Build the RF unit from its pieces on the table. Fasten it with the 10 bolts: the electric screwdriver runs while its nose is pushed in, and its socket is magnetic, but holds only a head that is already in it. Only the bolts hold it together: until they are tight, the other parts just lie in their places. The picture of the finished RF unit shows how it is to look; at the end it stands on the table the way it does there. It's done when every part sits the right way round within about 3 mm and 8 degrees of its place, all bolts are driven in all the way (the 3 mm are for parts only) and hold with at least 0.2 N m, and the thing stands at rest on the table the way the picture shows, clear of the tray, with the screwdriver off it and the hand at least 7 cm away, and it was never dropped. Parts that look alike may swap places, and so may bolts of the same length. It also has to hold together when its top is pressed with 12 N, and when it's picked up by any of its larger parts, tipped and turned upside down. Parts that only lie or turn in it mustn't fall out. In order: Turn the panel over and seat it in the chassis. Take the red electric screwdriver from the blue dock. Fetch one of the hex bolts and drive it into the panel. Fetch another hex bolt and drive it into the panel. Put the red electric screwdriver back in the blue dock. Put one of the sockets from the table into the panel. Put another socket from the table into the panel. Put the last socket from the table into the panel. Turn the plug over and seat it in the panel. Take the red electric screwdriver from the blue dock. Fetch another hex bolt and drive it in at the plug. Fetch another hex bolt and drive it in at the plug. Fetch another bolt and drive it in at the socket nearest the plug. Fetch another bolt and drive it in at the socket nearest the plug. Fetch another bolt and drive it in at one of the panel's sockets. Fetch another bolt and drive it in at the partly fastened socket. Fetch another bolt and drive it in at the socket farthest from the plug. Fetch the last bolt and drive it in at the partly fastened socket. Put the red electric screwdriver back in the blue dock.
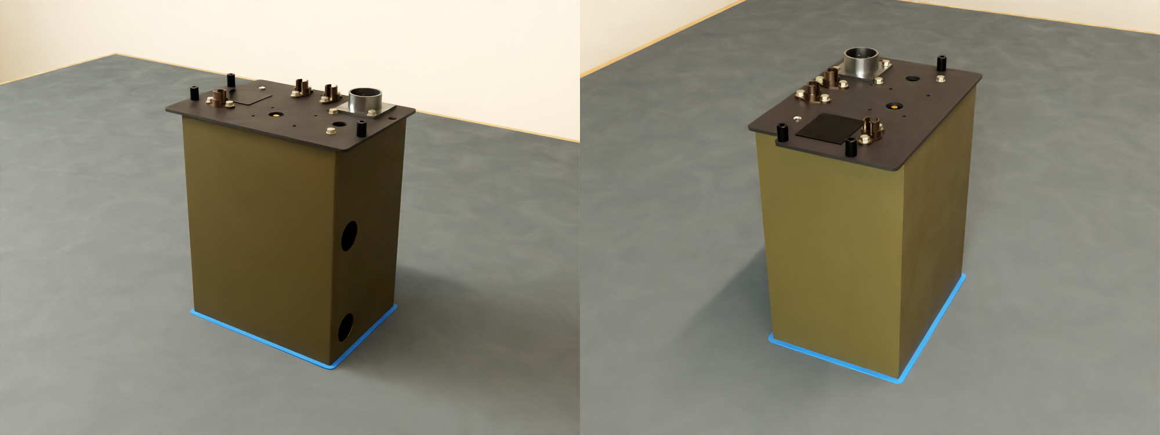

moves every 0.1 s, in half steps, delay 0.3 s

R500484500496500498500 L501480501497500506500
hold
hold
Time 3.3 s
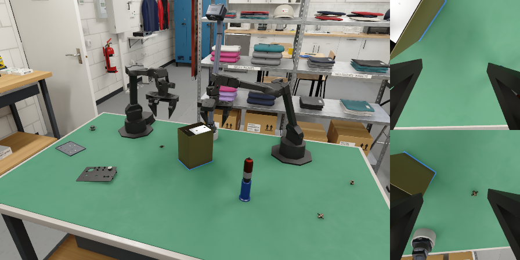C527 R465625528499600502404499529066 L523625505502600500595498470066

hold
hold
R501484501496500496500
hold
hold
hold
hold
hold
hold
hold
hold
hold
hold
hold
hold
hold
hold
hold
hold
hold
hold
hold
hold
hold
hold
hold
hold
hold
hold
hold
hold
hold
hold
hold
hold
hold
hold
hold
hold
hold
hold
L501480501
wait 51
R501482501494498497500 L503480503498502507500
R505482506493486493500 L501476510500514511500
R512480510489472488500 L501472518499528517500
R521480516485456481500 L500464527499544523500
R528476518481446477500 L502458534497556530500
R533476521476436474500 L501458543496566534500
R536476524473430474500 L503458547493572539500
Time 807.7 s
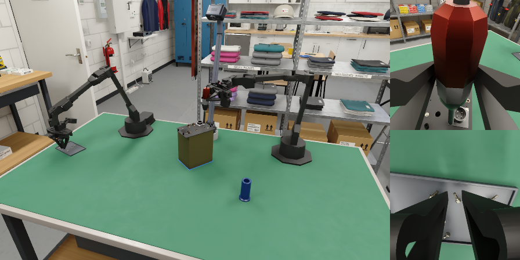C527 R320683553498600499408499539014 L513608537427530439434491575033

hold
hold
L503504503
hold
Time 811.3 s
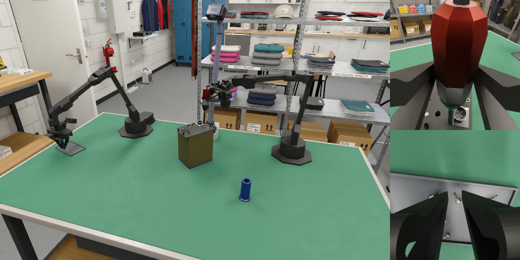C527 R320683553498600499408499539014 L513609537426529439434491575033

hold
hold
hold
hold
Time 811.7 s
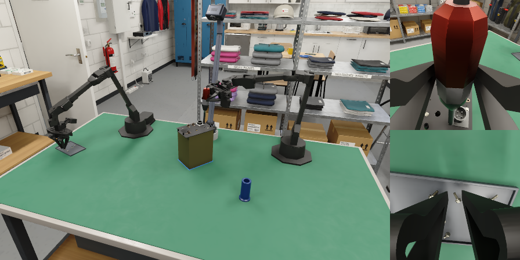C527 R320683553498600499408499539014 L513609537426529439434491575033

hold
L503504503
hold
hold
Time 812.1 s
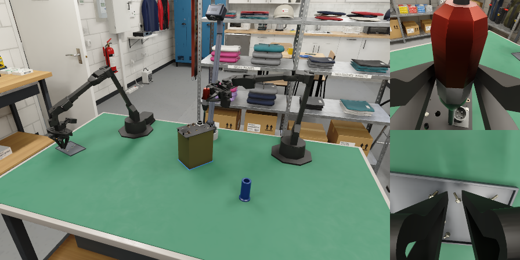C527 R320683553498600499408499539014 L513609537426529439434491575033

hold
hold
L501506504
hold
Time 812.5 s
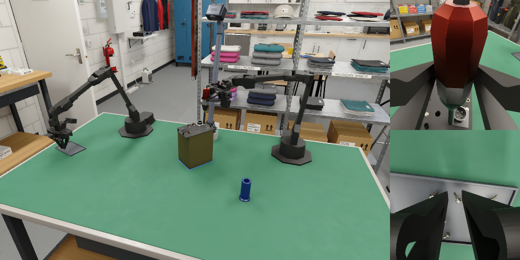C527 R320683553498600499408499539014 L513609537426529439434491575033

L498508504
hold
L501506504
L501504504
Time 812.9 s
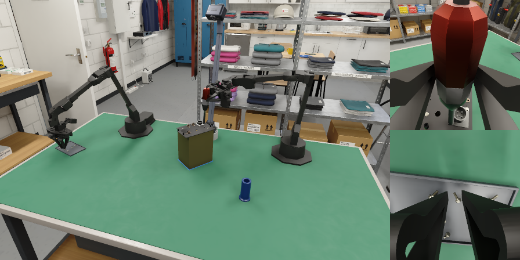C527 R320683553498600499408499539014 L513609537426529439434491575033

hold
L503502503
L500494500
L496484496
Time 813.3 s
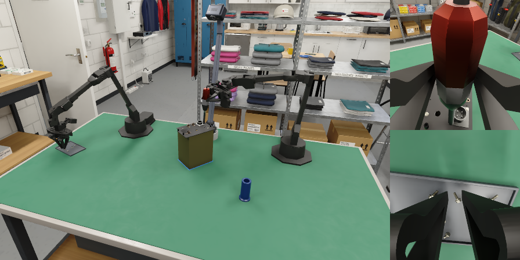C527 R320683553498600499408499539014 L513609537426530439434491575033

L493474493
L492468491
L493468493
hold
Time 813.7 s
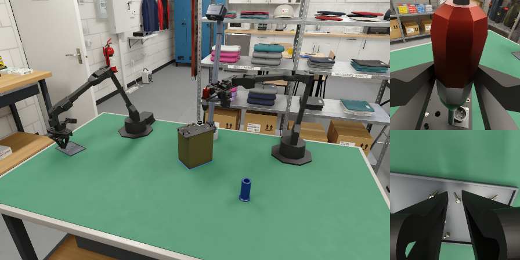C527 R320683553498600499408499539014 L512608537426530440435491575033

hold
hold
hold
hold
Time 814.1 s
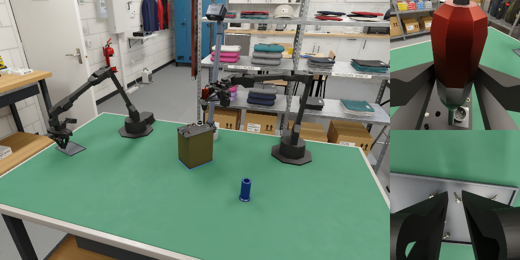C527 R320683553499600499408499539014 L511608537427533440435492575033

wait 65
R495492494498486504500
R498500489498468504500
R499506487498462504500
R500510489498470504500
R500510492
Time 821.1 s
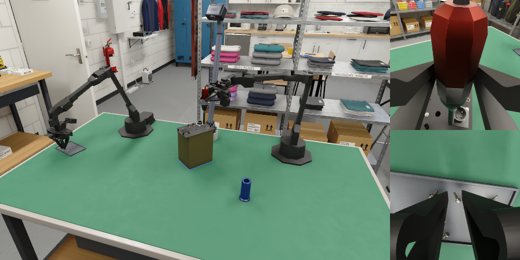C527 R320683553498600499407499535014 L511608537427533440434492575033

R499508493
hold
hold
hold
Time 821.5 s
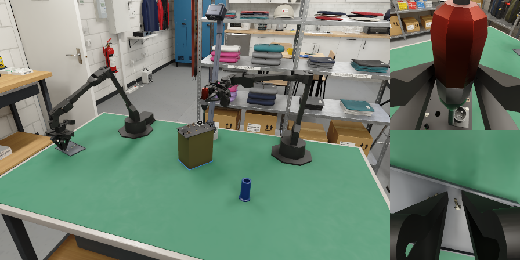C527 R320685552497600498402498521013 L511608537427533440434492575033

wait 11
R497498494
R493486493
R488476492
R486472494
hold
R492484497
R497492497
R499498499
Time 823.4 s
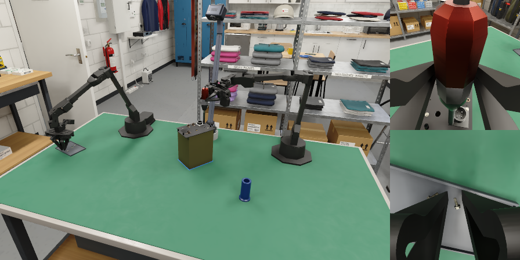C527 R320684552498600499402498521014 L511608537427533440434492575033

R499502499
R492498497
R487496495
hold
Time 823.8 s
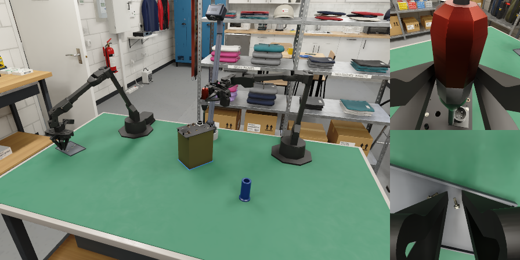C527 R320685552498600499402498520014 L511608537427533440434492575033

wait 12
R488486492
R486474491
R485470492
R482472495
R485480498
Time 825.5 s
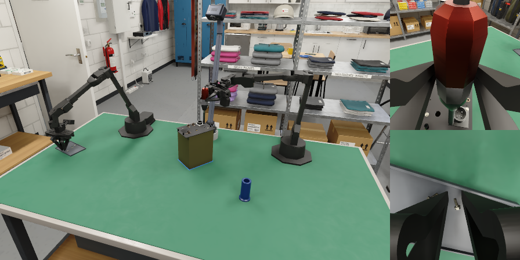C527 R320685552498600499402498520013 L511608537427533440434492575033

R492486500
R494492500
R497498500
R496500498
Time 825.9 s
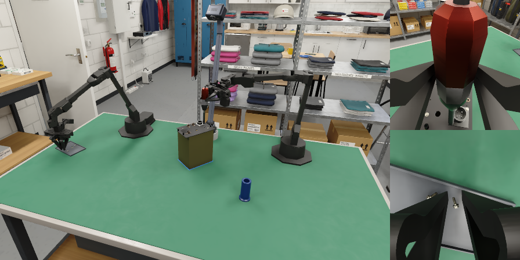C527 R319684552499600499402499520014 L511608537427533440434492575033

R492496497
R489494494
hold
hold
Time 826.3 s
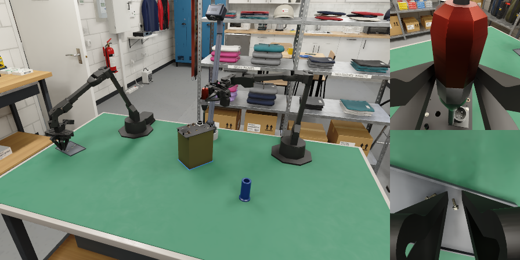C527 R319685552498600499402498520014 L511608537427533440434492575033

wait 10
R490490495
R489470494497500506500
R486450491495500507500
R485444490
R483444488
hold
hold
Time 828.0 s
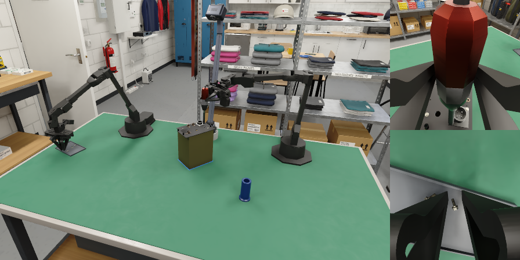C527 R319685552498600499402499520014 L511608537427533440434492575033

hold
hold
hold
hold
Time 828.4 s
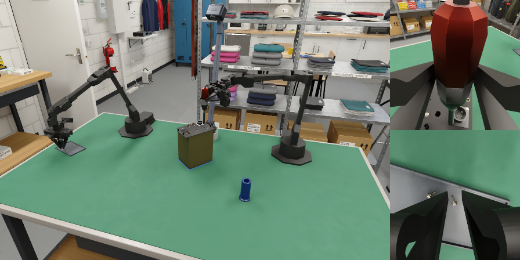C527 R319682552498600499402499520014 L511608537427533440434492575033

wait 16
R486468491
R490474498
R494480508
R497486514
R499490517
R499498514496500504500
R500504506497498503500
R497500503
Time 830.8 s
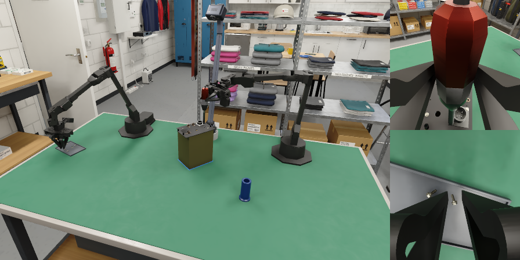C527 R319683553497600499402498520014 L511608537427533440434492575033

hold
R494494500499500501500
hold
hold
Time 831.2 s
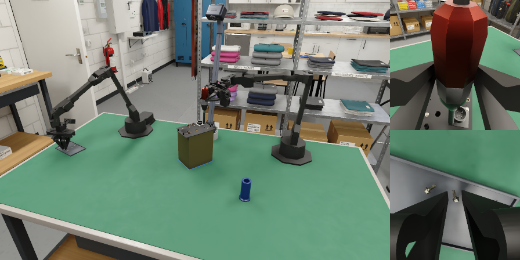C527 R320685555497600498402498520014 L511608537427533440434492575033

hold
hold
R493490498
R493490498498500504497
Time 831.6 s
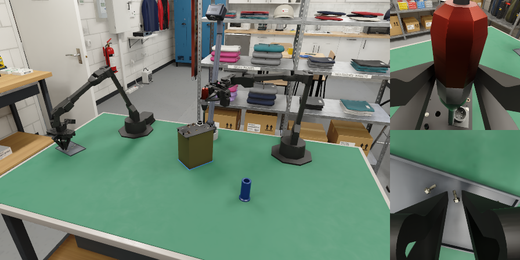C527 R320685555498600498402498519014 L511608537427533440434492575033

R493490498498500504508
R493490498498500504497
hold
hold
R496490498499502501497
